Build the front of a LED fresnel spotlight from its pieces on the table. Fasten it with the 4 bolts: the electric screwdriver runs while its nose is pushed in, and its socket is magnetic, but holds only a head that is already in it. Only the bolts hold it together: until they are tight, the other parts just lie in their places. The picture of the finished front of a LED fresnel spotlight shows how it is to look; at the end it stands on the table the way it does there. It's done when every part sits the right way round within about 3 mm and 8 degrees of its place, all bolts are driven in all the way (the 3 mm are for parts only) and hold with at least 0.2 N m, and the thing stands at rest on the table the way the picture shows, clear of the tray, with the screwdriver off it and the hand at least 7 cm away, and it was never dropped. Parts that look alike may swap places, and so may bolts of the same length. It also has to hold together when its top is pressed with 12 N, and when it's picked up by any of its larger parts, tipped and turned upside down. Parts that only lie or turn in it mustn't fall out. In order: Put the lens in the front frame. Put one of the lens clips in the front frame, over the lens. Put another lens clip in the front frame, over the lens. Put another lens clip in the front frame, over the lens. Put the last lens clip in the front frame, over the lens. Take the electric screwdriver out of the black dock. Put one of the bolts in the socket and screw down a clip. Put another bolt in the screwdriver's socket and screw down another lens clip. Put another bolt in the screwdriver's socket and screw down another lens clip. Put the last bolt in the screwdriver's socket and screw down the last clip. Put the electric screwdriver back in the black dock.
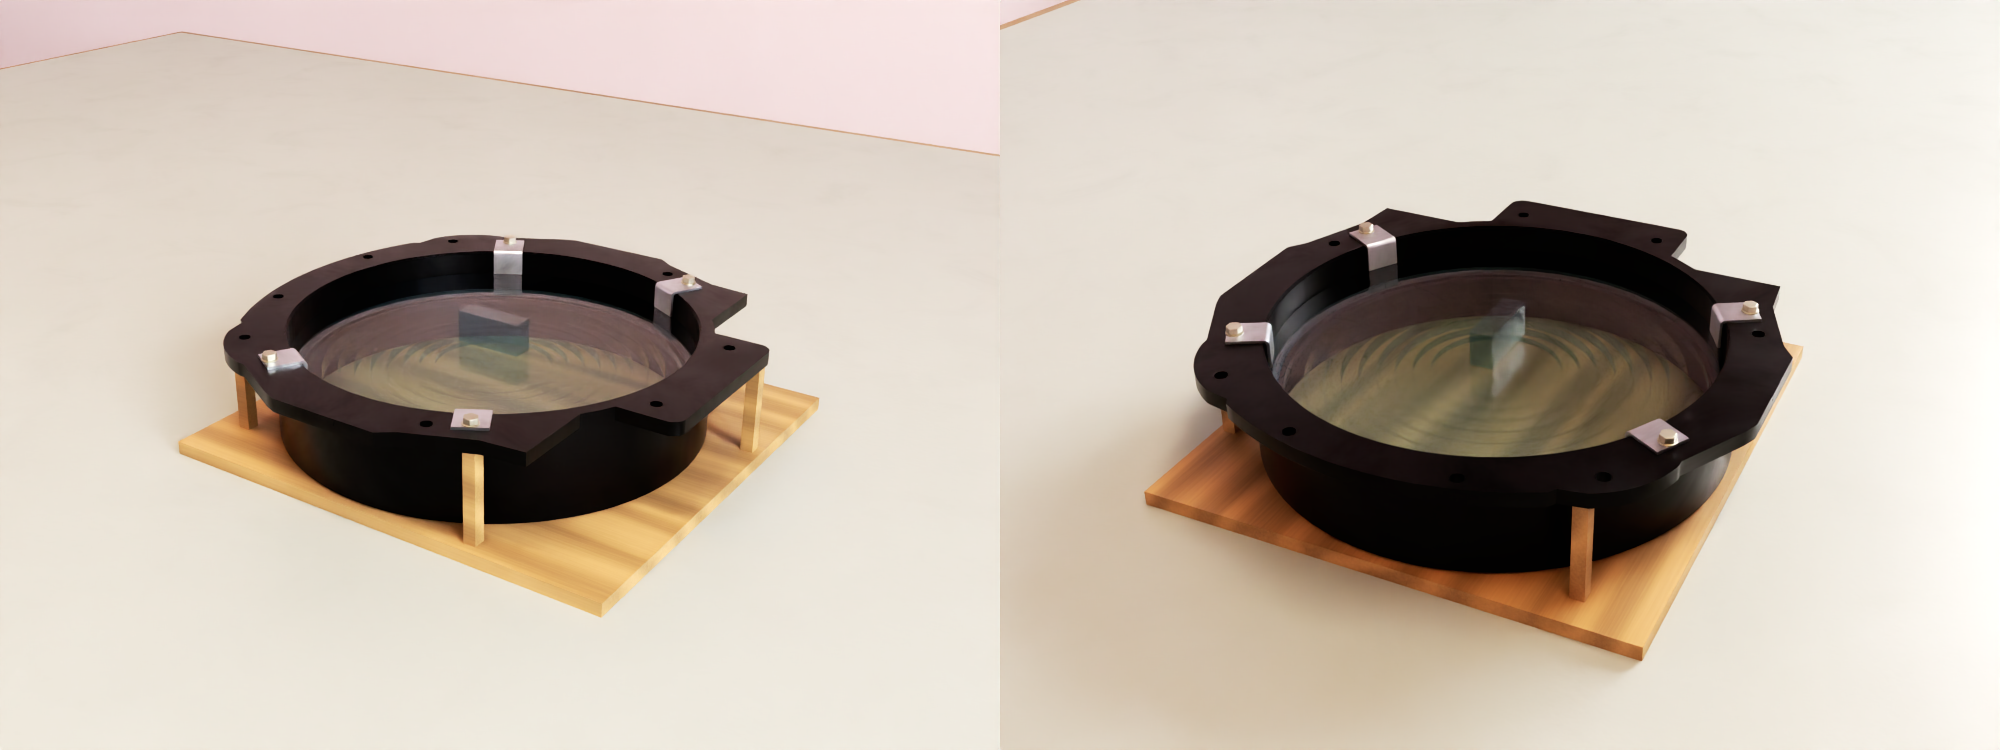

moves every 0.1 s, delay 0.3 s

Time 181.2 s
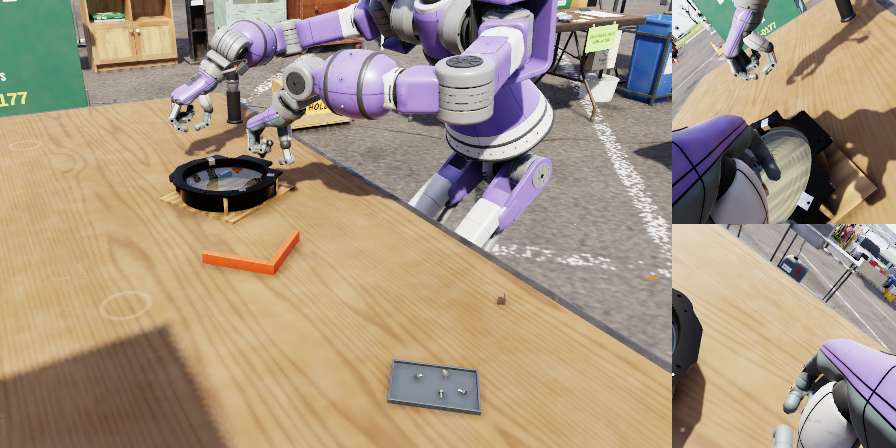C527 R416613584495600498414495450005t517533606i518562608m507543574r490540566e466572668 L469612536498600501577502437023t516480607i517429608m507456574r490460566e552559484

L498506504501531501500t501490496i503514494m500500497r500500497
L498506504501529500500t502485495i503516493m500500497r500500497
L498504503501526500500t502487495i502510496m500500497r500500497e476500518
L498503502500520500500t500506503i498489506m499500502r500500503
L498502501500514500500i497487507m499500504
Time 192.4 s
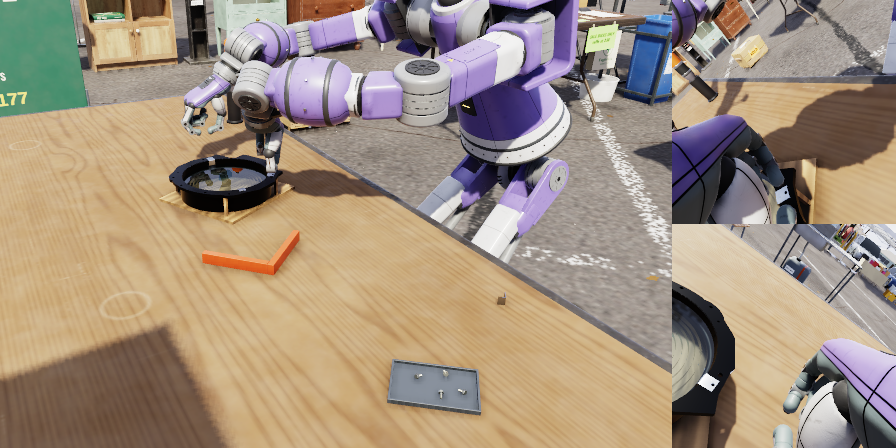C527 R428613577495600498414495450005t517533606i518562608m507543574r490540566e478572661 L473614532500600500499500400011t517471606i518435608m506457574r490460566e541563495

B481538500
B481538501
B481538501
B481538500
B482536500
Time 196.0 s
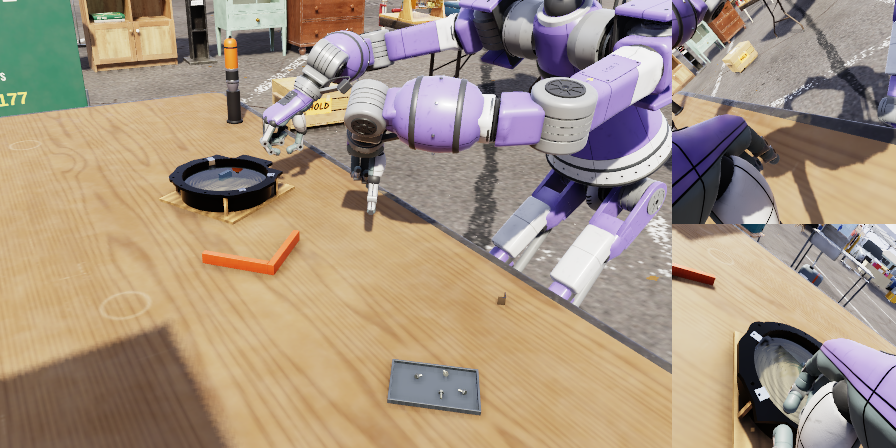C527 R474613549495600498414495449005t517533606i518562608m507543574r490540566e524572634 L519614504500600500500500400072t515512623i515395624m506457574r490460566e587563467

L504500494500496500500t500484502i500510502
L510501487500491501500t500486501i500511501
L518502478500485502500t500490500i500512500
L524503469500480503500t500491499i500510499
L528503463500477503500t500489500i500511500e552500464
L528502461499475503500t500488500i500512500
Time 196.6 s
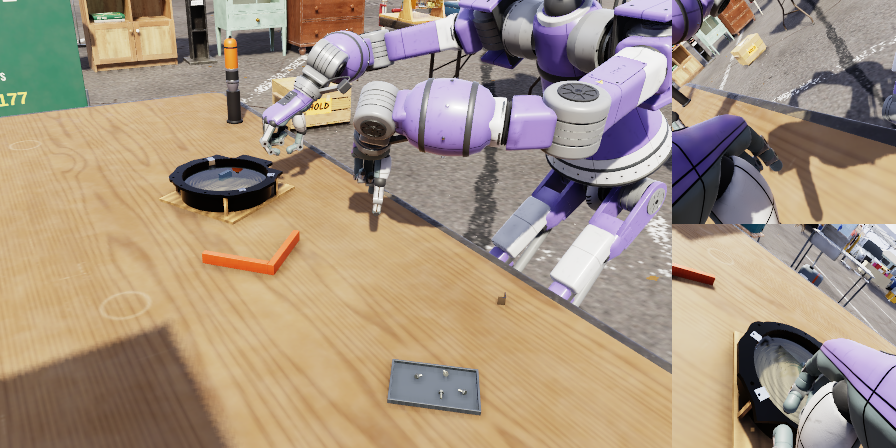C527 R474613549495600498414495449005t517533606i518562608m507543574r490540566e524572634 L522614501499600499509500400051t515497625i515406626m506457574r490460566e590564464

L529503461499474503500t500489500i500513500
L530504460499474503500t500491500i500512500
L532503459499474503500t500492500i500512500e557493483
L532503460498474502500t500491500i500511500
L532504459498474502500t500494500i500505500
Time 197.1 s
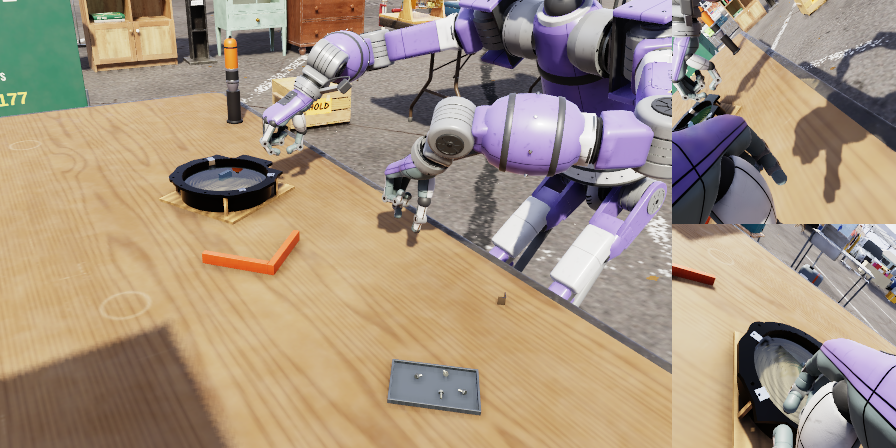C527 R474613549495600498414495449005t517533606i518562608m507543574r490540566e524572634 L536616482494600496550500413025t515481625i515425625m506457574r490460566e617564448

L531504460498474502500t500495500i500503500
L530502460497474502500t500498499i500503499
L530502462497474501500t500492498i501510498m500500498r500500499
L530504461497474501500t501487496i502514496m500500497r500500497
L529506464497477501500m500500497
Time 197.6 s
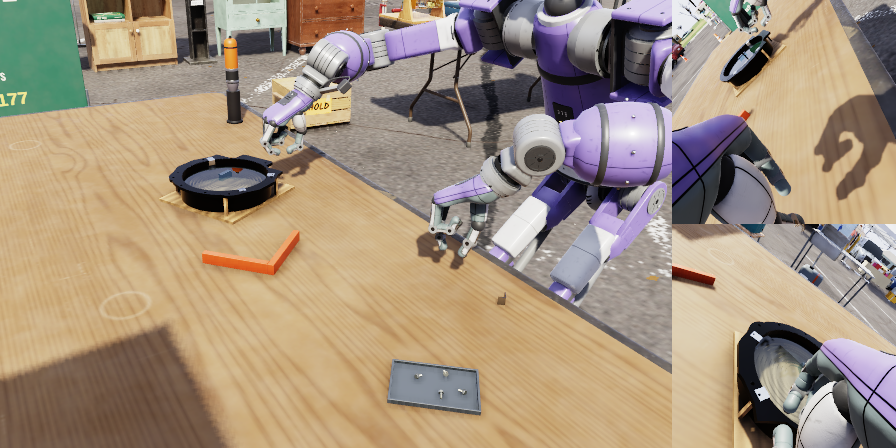C527 R474613549495600498414495449005t517533606i518562608m507543574r490540566e524572634 L553618461493599490584500446009t515471625i515436626m506457574r490460566e646560443

L525508468498482501500t500505502i499492502m500500502r500500502
L520508474499488500500m500500502
L513507482m500500502
L507505490m500500501
L503503496499500500500
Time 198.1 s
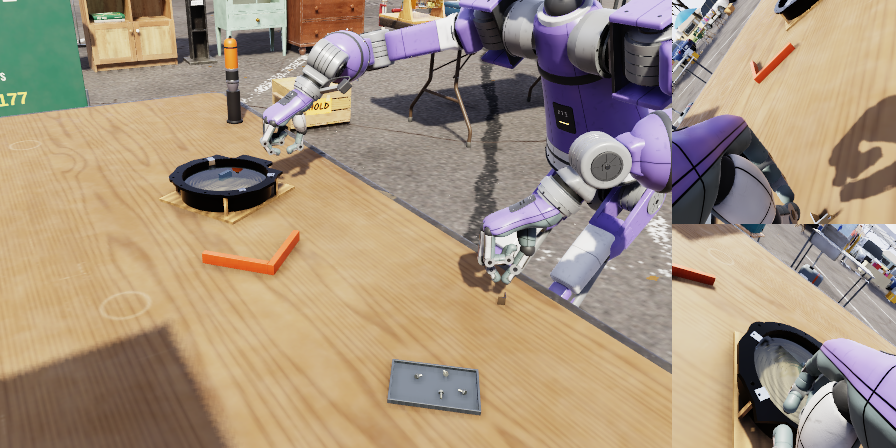C527 R474613549495600498414495449005t517533606i518562608m507543574r490540566e524572634 L569621441497599483599500484003t515466624i516441625m506457573r490460566e666556446

hold
hold
hold
hold
hold
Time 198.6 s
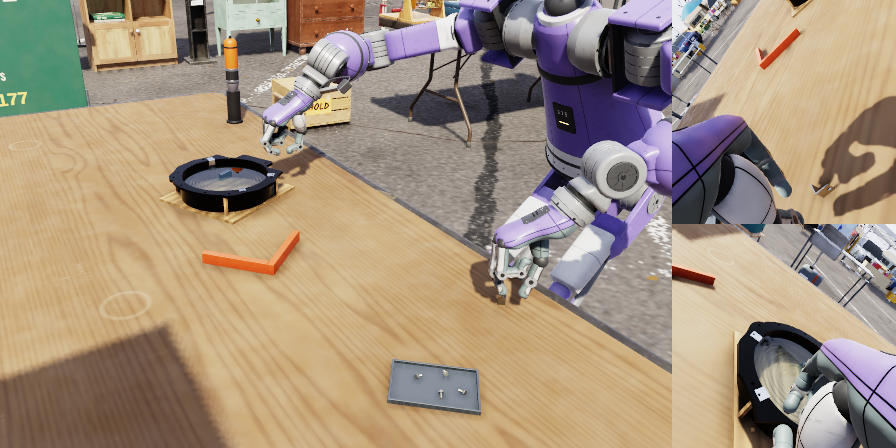C527 R474613549495600498414495449005t517533606i518562608m507543574r490540566e524572634 L571622439497598482599500485007t515469625i516438625m506456574r490460566e668556446

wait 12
L500503503
L500506509
L500510515
L500512518500499500500
L500512515
L500510509
L500506503
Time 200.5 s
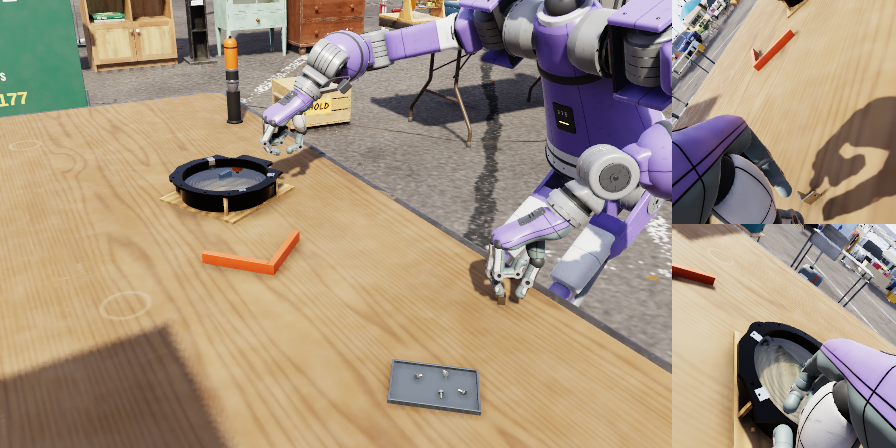C527 R474613549495600498414495449005t517533606i518562608m507543574r490540566e524572634 L571625443497598482599500485007t515469625i516438625m506456574r490460566e667557446

hold
hold
Lt500494500i500504500
Li500505500
Lt500493500
Lt500494500i501505500
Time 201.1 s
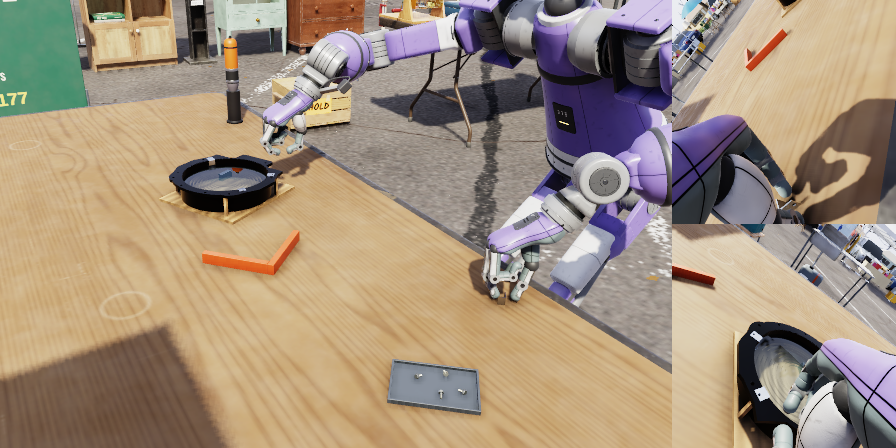C527 R474613549495600498414495449005t517533606i518562608m507543574r490540566e524572634 L571628446497598482599500486006t515469625i516438625m506456574r490460566e667558446

Lt500494499i501505500
Li501505500
Lt500497499i500502499
Lt500494498i501506497m500500497r500500498
Lr500500497
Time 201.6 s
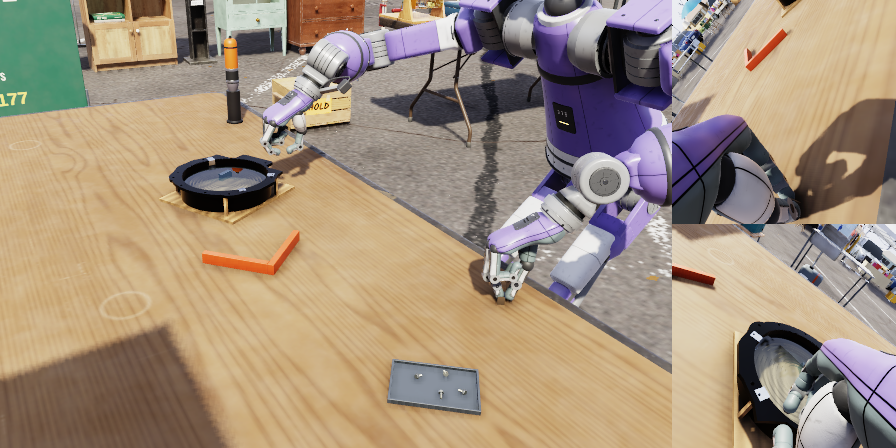C527 R474613549495600498414495449005t517533606i518562608m507543574r490540566e524572634 L571628446497598482599500486000t515459625i516445626m506456574r490460566e667558446

Lt501493498m500500497r500500497
Lm500500497r500500497
Lm500500497r500500497
Lt500495498m500500497r500500497
L499500500502500500500m500500497r500499498
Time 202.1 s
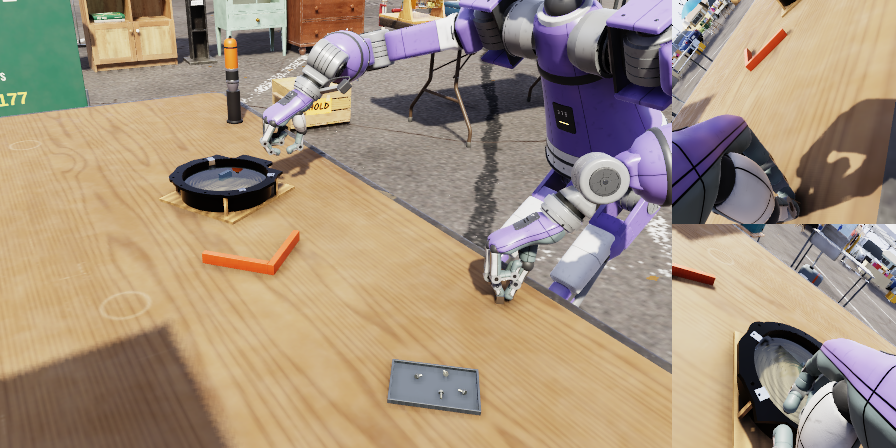C527 R474613549495600498414495449005t517533606i518562608m507543574r490540566e524572634 L571628446497598482599500486000t515458624i517446625m506456571r490459563e667558446

L499500499504500499500r500499498
L499499497508500498500
L500498496512500498500e495496498
L500498495516500498500t501495499
L499498495517500497500
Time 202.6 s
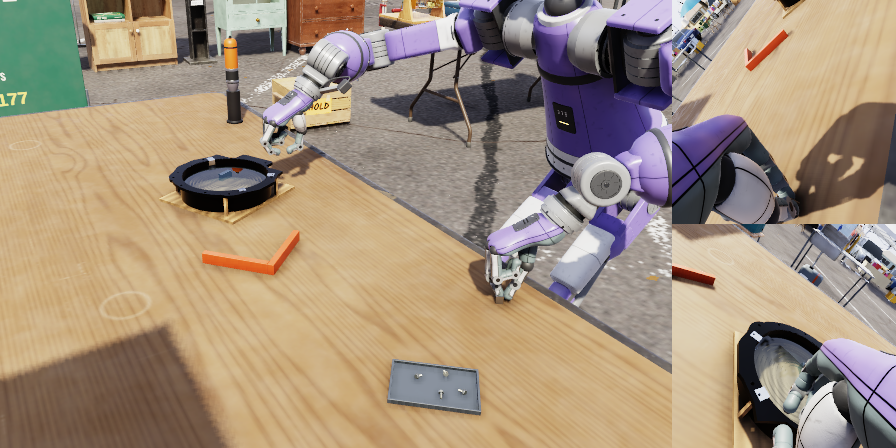C527 R474613549495600498414495449005t517533606i518562608m507543574r490540566e524572634 L571628446498599486599500486000t515458624i517446625m506456567r490458559e666558446

L499499495519500497500
L498499495519500497500t501494498
L499499494519500497500
L499499495519500497500
L499500495518500497500
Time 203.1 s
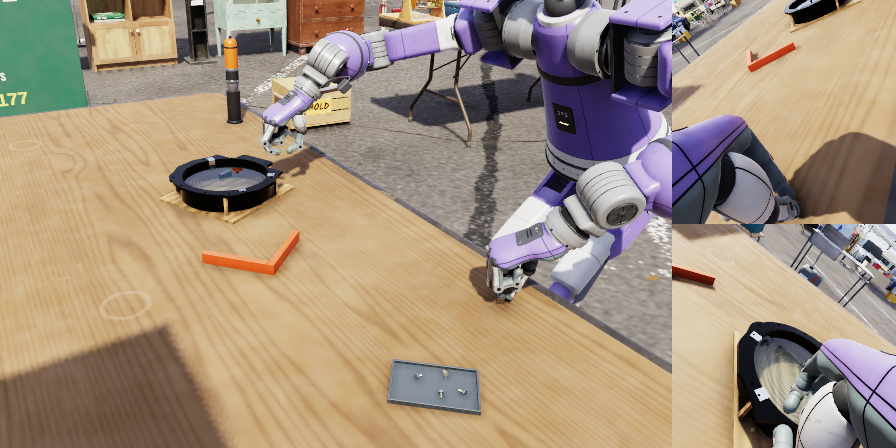C527 R474613549495600498414495449005t517533606i518562608m507543574r490540566e524572634 L571628444503598519599500486000t515458624i517446625m506456567r490458559e662559445

L499500495518500497500
L499502495519500497500
L498502494518500497500
L499503495517500497500
L499502496515500497500
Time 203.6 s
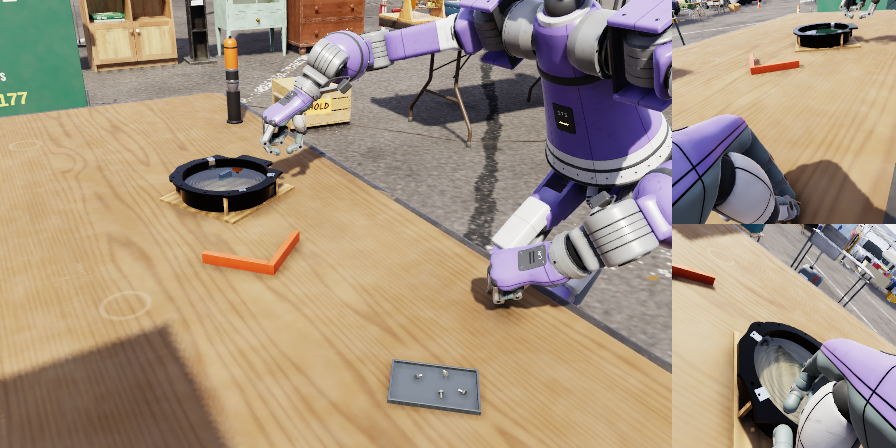C527 R474613549495600498414495449005t517533606i518562608m507543574r490540566e524572634 L571627443507586550599500486000t515458624i517446625m506456567r490458559e653564444

L500502497511500498500
L500501498507500499500
L500501499i500505499
hold
Li501506498
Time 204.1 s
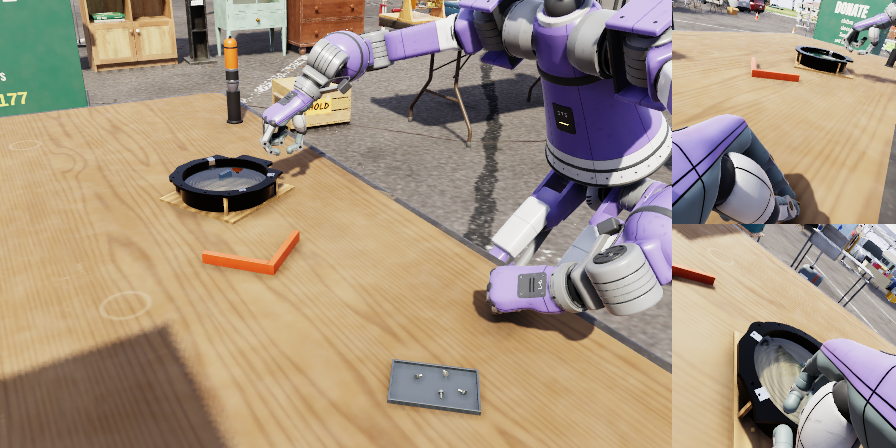C527 R474613549495600498414495449005t517533606i518562608m507543574r490540566e524572634 L570628442510572568599500486000t515458624i517446625m506456567r490458559e644570444

hold
hold
hold
Lt501496499i500504499
Lt500499500i500501500
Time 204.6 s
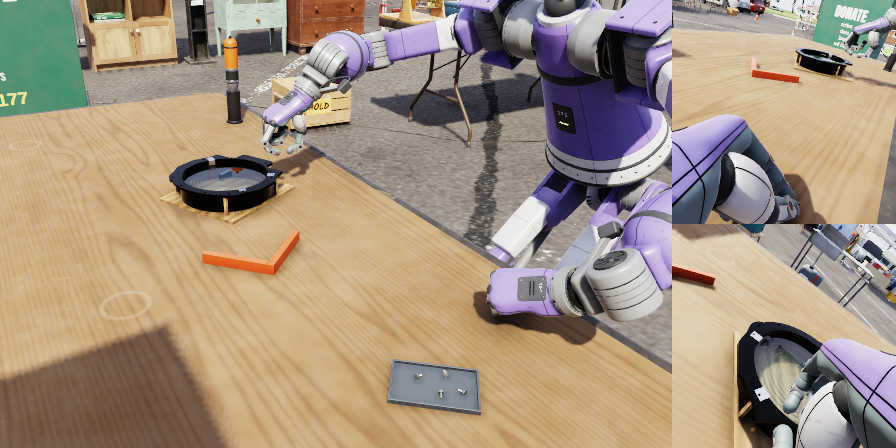C527 R474613549495600498414495449005t517533606i518562608m507543574r490540566e524572634 L570628442510571570599500486000t515458624i517446625m506456567r490458559e643570445

Lt500501500i500499500
Lt500501500
Lt500502500i500498500
Lt500502500i500497500
Lt500507500i499494500m500500501r500500501
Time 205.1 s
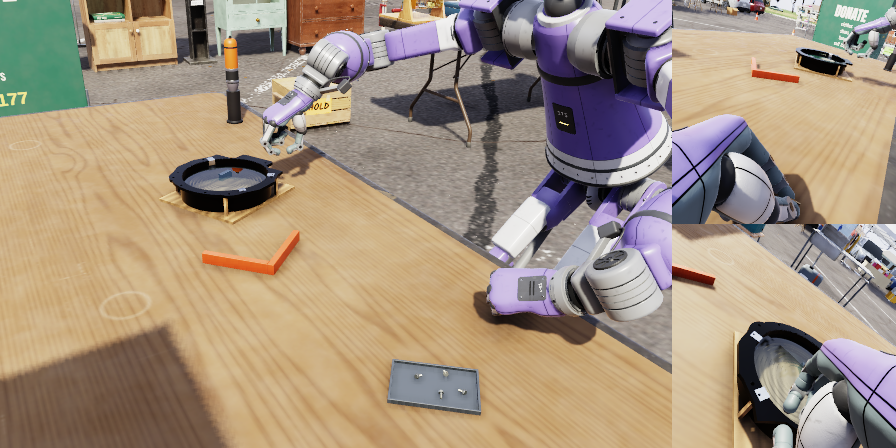C527 R474613549495600498414495449005t517533606i518562608m507543574r490540566e524572634 L570628442510571570599500486000t515459625i516445626m506456567r490458559e643570445

Lt500508500m500501503r500501504
Lm500500505r500501505
Lm500500505r500501505
Lm500499503
Lt500501500m500500502r500500502
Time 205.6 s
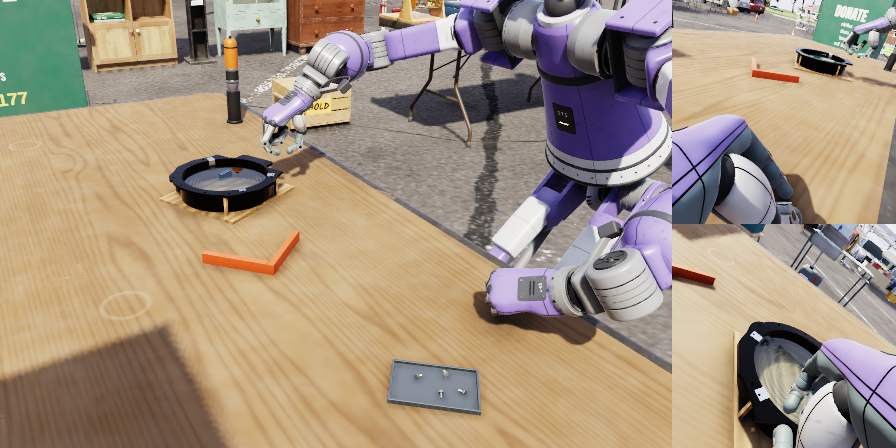C527 R474613549495600498414495449005t517533606i518562608m507543574r490540566e524572634 L570628442510571570599500486003t515466625i516439626m506457569r490459561e643570445

L500499500m500500502
L500496500
L500492499499500500500
L500491499494500501500
L500493499488500502500
L500495498485500502500
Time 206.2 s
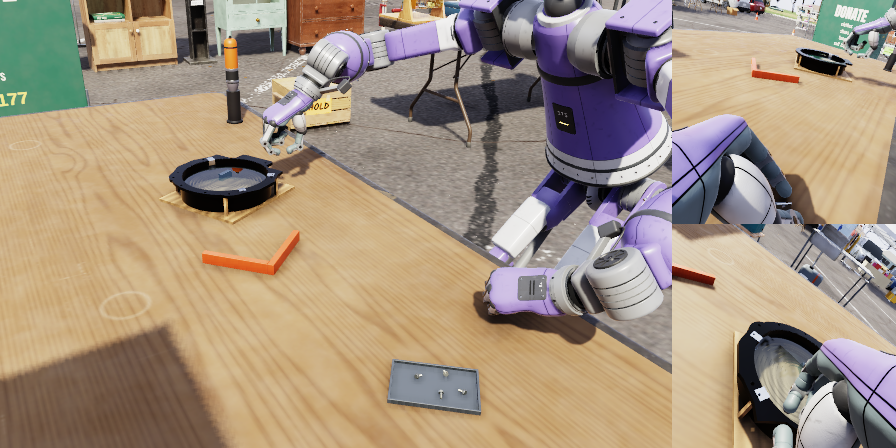C527 R474613549495600498414495449005t517533606i518562608m507543574r490540566e524572634 L570627442510571570599500486006t515468624i516438626m506457574r490460566e643570445

L499495497483500503500e517484498
L499495497482500503500
L500496498481500503500
L500496498481500503500
L499495497482500503500
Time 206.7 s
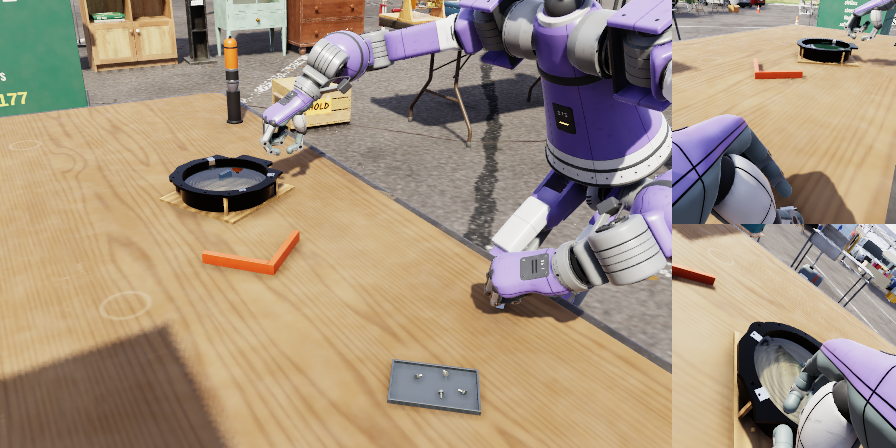C527 R474613549495600498414495449005t517533606i518562608m507543574r490540566e524572634 L570624440508584554599500486006t515469624i516438626m506457574r490460566e650564444

L499495498482500503500
L500495498482500503500
L500496498483500503500
L500497499486500503500
L500497500490500502500
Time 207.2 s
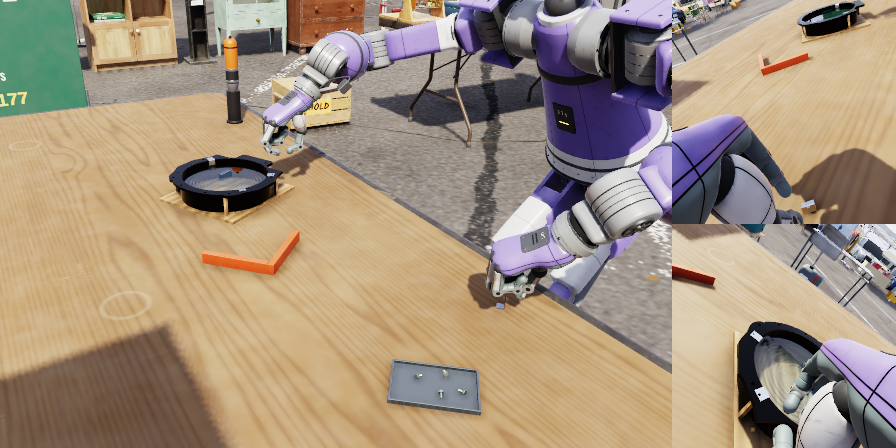C527 R474613549495600498414495449005t517533606i518562608m507543574r490540566e524572634 L569622437503598519599499486006t515469624i515438626m506457574r490460566e660558444

L500498499494500501500
L500499499497500501500
hold
hold
hold
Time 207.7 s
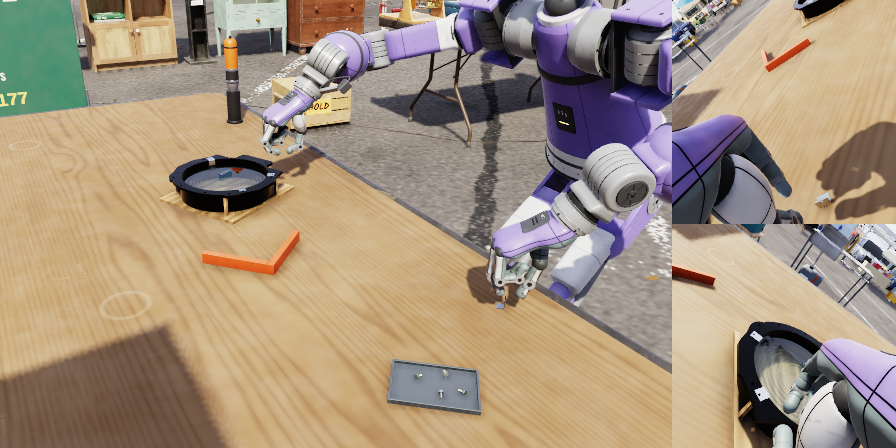C527 R474613549495600498414495449005t517533606i518562608m507543574r490540566e524572634 L569621436500600501599500486006t515469624i516438626m506457574r490460566e663556445

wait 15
L500502502500501500500
L501506506500503500500
L501511510500505500500
L501515513500507500500
L501516513500507500500
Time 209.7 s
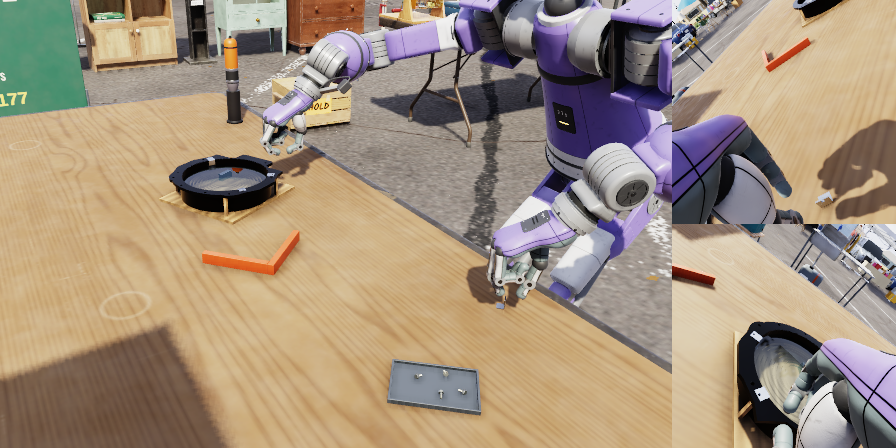C527 R474613549495600498414495449005t517533606i518562608m507543574r490540566e524572634 L569621436500600500599500485006t515469624i516438626m506457574r490460566e664556445

L501513508
L500508503
hold
hold
Lt500497500i500503500
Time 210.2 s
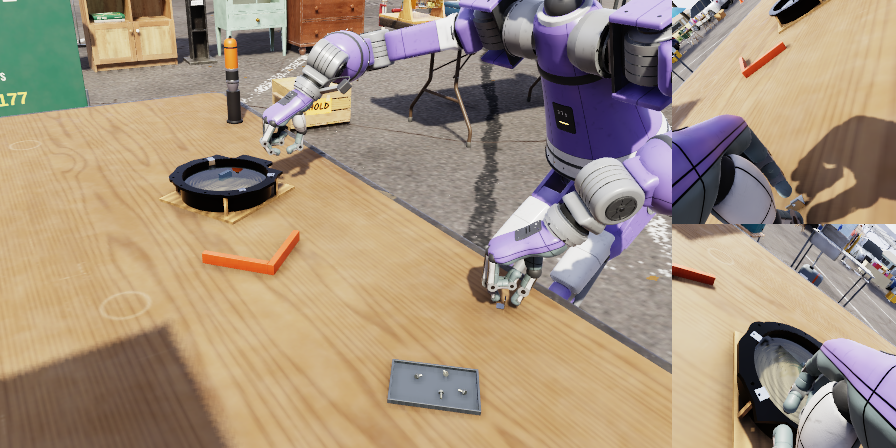C527 R474613549495600498414495449005t517533606i518562608m507543574r490540566e524572634 L570627442500600500597500476006t515469624i516438626m506457574r490460566e663558445

Lt500494500i500505500
Li501506500
Lt500495500i501506500
Lt500495500i501506500
Lt500495500i500505500
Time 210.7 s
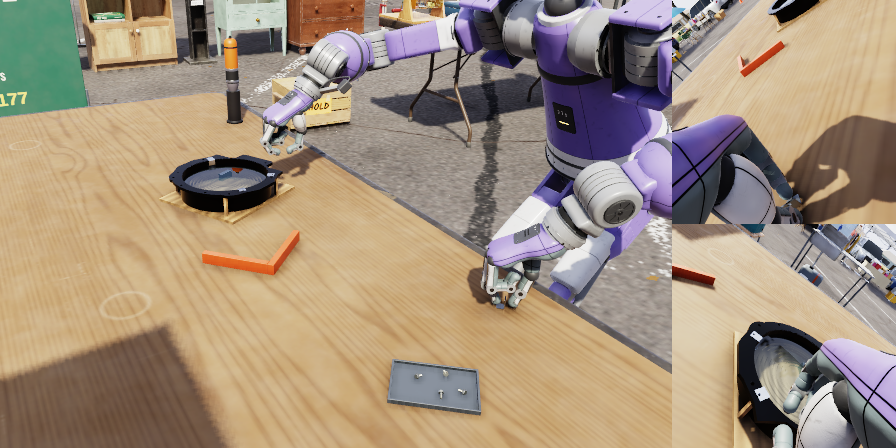C527 R474613549495600498414495449005t517533606i518562608m507543574r490540566e524572634 L570628442500600500597500476001t515465625i516442626m506457574r490460566e662558445

Lt500498499
Lt500494498i501507498m500500498r500500499
Lt501494498m500500497r500500497
Lt501494498i501507498m500500497
Lt501494498m500500497r500500497
